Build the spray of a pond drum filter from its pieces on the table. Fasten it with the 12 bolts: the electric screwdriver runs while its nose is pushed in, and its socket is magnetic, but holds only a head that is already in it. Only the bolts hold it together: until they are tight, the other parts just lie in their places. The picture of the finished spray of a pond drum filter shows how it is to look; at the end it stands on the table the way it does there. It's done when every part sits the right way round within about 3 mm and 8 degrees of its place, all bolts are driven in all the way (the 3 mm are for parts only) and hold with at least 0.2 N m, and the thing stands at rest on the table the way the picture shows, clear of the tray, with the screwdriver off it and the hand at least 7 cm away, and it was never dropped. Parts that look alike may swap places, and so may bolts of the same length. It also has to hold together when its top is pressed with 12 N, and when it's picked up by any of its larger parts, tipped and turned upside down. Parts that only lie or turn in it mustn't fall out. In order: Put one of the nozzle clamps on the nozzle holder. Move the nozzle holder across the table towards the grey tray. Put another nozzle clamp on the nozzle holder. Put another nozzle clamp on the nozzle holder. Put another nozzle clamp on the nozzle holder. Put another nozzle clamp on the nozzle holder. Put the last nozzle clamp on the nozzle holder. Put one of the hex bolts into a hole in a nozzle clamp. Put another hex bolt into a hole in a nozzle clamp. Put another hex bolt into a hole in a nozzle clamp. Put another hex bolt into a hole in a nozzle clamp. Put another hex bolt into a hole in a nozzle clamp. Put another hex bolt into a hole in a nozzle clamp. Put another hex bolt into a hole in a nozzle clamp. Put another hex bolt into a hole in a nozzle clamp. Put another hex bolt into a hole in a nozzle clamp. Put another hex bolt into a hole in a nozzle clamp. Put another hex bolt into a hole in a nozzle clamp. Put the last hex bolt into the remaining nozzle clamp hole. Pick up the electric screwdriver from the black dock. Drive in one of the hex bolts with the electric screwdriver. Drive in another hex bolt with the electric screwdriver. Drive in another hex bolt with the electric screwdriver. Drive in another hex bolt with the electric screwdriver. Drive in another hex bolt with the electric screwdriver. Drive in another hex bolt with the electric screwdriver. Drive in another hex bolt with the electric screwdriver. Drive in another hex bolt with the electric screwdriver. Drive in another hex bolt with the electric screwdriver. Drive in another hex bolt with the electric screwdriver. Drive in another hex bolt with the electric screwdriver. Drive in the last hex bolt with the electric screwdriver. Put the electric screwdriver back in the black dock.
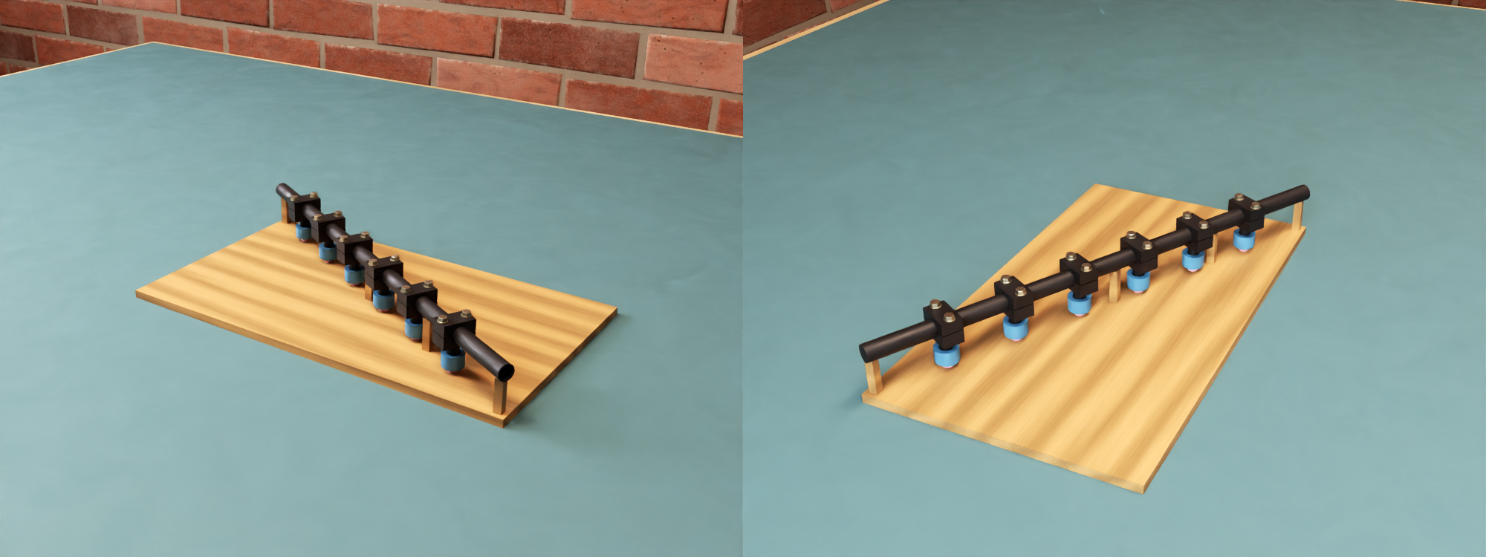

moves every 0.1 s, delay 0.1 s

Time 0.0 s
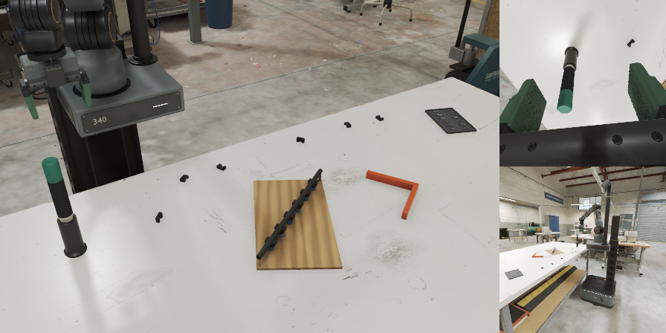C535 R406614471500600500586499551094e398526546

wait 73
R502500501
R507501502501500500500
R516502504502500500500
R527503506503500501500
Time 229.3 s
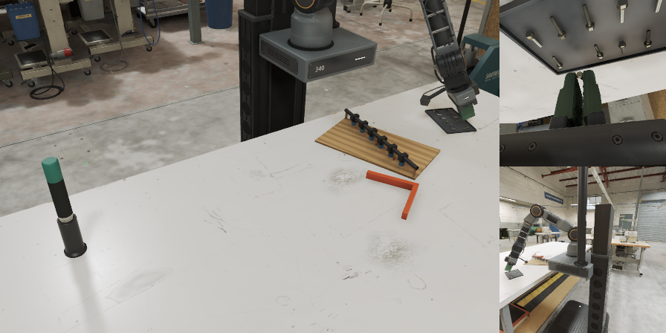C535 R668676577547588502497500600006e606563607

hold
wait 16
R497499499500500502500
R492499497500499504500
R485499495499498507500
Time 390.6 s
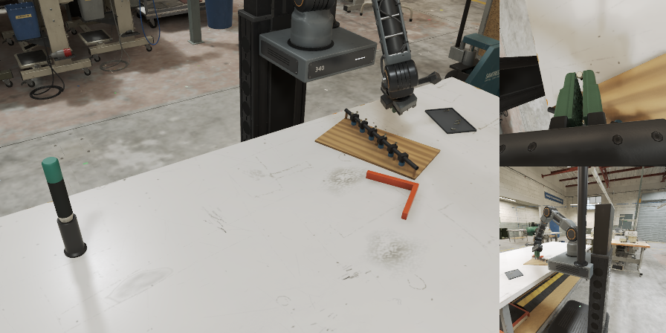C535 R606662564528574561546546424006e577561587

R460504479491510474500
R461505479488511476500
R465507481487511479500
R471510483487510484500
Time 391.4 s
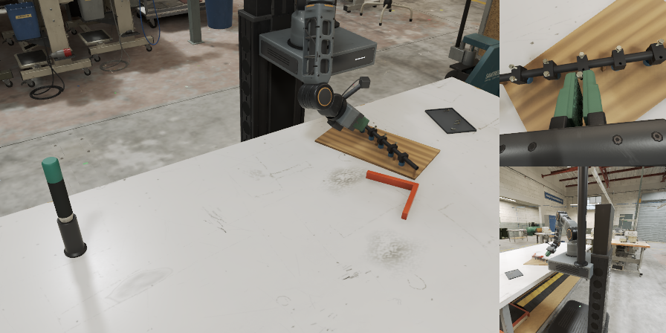C535 R582669550576559529537498407006e547566579

hold
hold
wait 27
R502502501
R506505503499500499500
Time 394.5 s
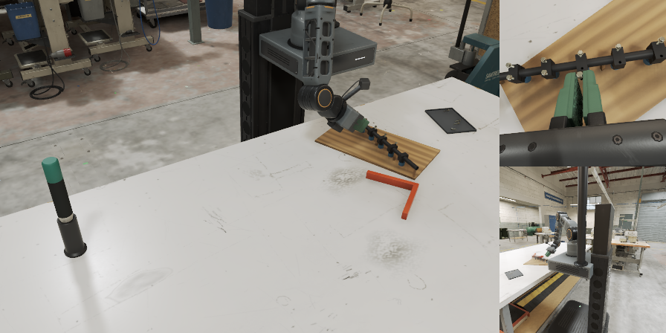C535 R582669550575559530538498407006e547567579

R509507504498500499500
R510507504497500499500
R507505503
R503503501
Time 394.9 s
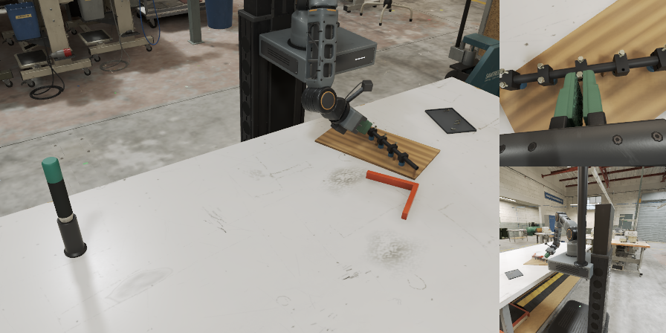C535 R585672552576559528537496407006e549568578

R501502500
hold
R500501501
hold
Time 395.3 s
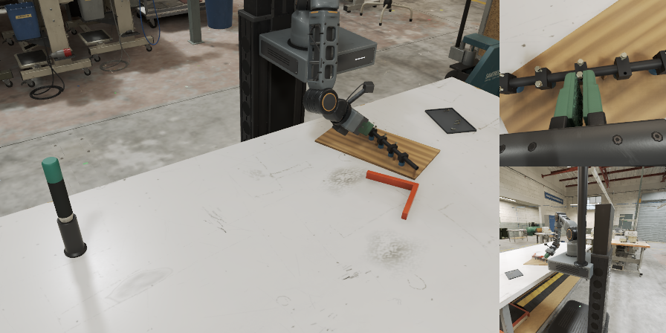C535 R586673552576559528537495407006e550569578

hold
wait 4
R500502499
hold
R500502500
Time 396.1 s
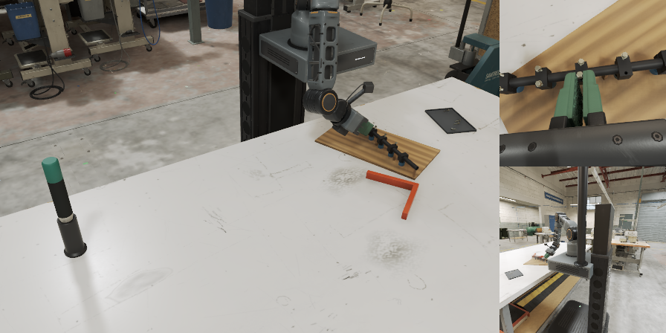C535 R586674552576559528537495407006e550569578

R501502500
R501503500
hold
R500501500
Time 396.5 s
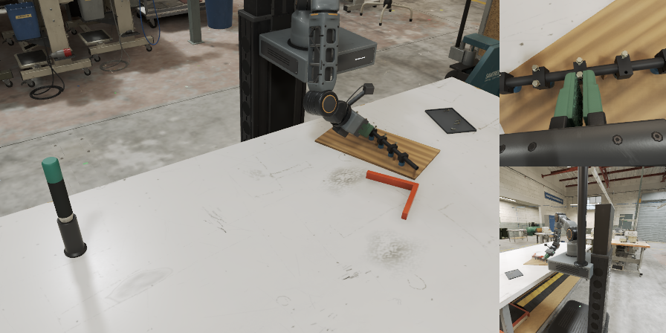C535 R586675552576559528537495407006e550570578

R500501500
hold
hold
hold
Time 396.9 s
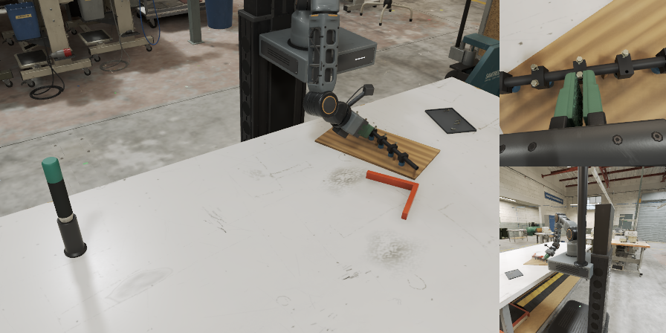C535 R586675552576559528537495407006e550571577

hold
hold
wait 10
R500500500500500499514
R500500500500500499506
